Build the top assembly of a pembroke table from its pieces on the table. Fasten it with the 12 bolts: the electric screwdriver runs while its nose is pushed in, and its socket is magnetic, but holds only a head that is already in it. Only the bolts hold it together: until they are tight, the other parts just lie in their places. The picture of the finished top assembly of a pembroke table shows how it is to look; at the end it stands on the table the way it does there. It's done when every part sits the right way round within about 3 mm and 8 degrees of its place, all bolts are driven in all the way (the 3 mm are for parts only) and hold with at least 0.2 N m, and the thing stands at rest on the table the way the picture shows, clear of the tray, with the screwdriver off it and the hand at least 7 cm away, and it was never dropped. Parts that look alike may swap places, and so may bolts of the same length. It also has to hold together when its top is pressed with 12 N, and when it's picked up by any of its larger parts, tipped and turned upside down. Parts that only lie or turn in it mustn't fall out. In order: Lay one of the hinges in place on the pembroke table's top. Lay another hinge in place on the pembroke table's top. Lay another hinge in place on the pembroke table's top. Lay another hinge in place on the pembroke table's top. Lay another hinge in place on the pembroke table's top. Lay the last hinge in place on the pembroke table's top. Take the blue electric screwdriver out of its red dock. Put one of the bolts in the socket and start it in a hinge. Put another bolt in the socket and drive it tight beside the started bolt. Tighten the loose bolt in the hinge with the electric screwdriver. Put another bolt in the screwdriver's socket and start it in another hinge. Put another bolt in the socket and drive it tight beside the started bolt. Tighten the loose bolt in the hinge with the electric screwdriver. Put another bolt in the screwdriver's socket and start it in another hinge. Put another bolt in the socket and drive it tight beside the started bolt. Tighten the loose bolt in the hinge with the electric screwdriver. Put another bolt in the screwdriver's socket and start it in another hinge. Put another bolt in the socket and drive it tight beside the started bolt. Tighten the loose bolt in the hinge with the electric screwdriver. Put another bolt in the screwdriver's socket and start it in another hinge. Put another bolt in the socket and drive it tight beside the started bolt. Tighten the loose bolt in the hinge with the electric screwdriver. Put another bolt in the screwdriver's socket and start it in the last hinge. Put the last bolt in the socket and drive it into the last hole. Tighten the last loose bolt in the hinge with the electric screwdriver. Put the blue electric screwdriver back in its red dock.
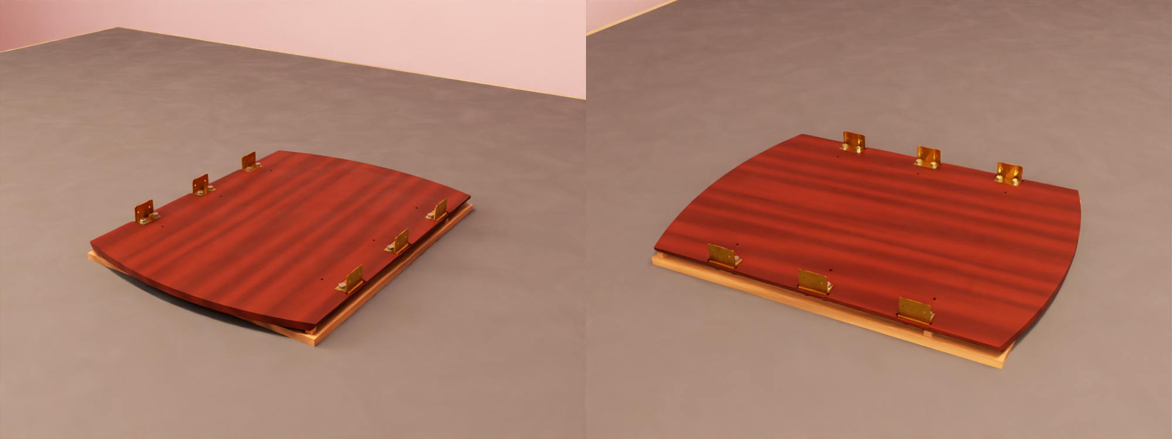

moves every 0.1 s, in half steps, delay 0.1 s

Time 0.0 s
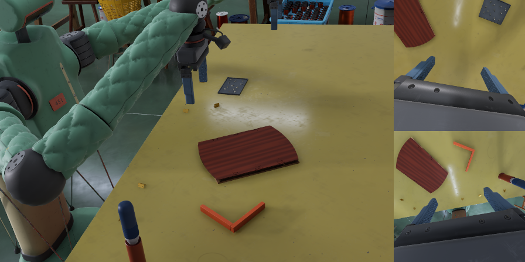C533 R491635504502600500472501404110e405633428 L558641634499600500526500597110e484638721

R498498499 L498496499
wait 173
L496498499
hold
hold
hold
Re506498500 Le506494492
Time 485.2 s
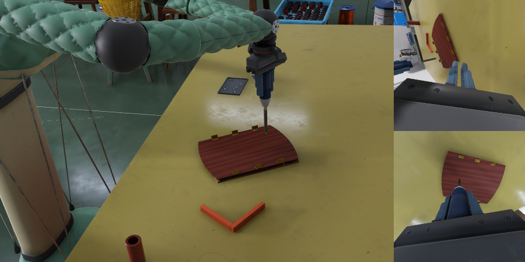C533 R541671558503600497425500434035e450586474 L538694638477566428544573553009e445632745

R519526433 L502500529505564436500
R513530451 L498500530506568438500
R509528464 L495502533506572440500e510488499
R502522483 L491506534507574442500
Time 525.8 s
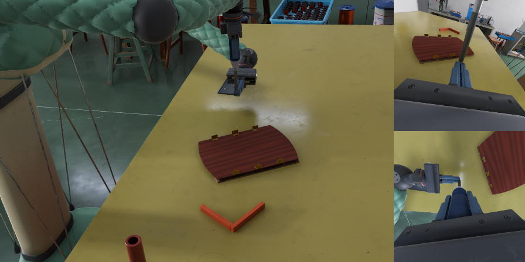C533 R522663622503600501495501400035e464585510 L520701622473522406404498527001e439642744

R496498499499602498500
R496498499499600498500
R498496499502586499500 L498496501
R498496499502530499500
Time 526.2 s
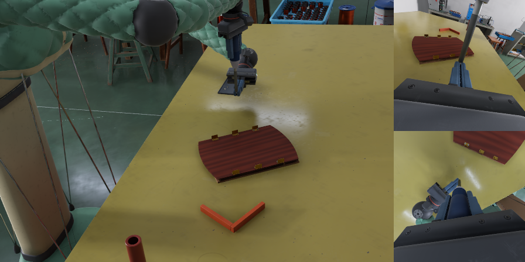C533 R521663622503600498428500431035e464587511 L520701621473521406404498527001e439642743

R498496499500482500500
R498496499500476500500
hold
hold
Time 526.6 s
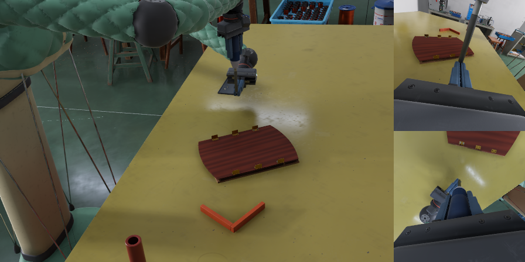C533 R521663621502600498424501435036e463587510 L520701622473521406404498527001e439642743

hold
hold
hold
hold
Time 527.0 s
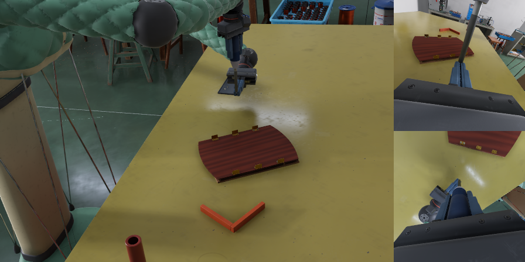C533 R521663621502600499425501434036e463587510 L520701622473521406404497527001e439642743

hold
hold
hold
hold
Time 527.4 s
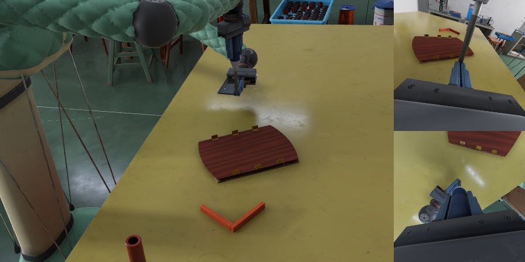C533 R521663621502600499425501434036e463587510 L520701622473521406404497527002e439642743

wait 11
L498498499500500500514
L498498499500500500508
hold
hold
hold
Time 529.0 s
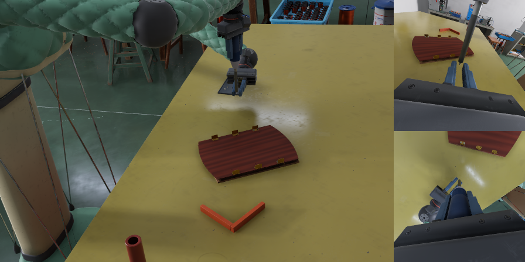C533 R521663621502600499425501434036e463587510 L520701622473521406404497527009e439642743

hold
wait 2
R496494493 L498496501499500498500
R493492483 L498496507501502496500
R490494465 L500498516501504487500
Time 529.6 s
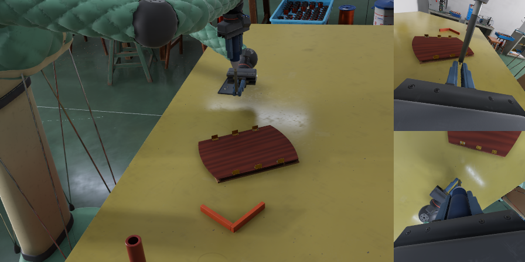C533 R521663621502600499425501434036e463587510 L520701622473521406404498527009e438642743

R489496447 L503496524501508473500
R488504427502500501500 L500496529502512456500
R486512411 L499494534502520439500e503488510
R485522400502500501500 L497496534502526427500
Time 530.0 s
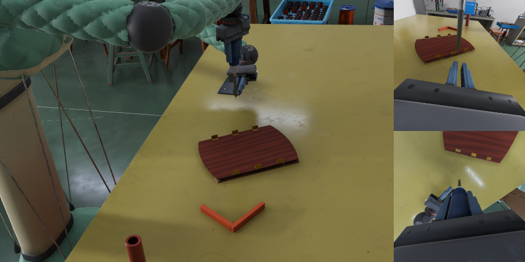C533 R519664611502600499425501434036e461587500 L520701627473527408407516532009e437640746

R486528398502500499500 L497494534502532418500
R486534406502500499500 L498498536502536416500
R486542421 L498498536502540418500e502486508
R488544441501500502500 L499498535505544420500
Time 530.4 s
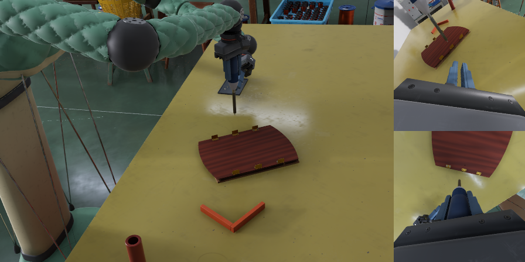C533 R517671590502600501425503434036e453590482 L520702634473544414440562551009e435636751

R491538461 L499498534505548422500
R494532477 L497500536506552424500
R495520491 L496502537507556428500
R496508499 L497502534506558432500
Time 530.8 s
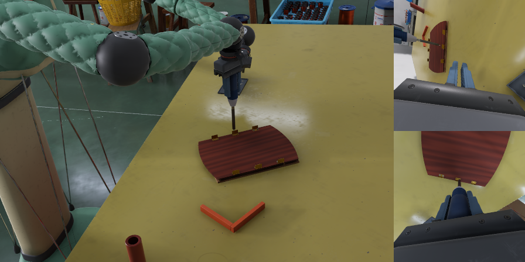C533 R515680581501600502425502434036e449595476 L520703643476562425503577563009e434631755

L498502536509562433500e509486502
L498502536510564437500
L497502534508566440500
L498506536511570443500
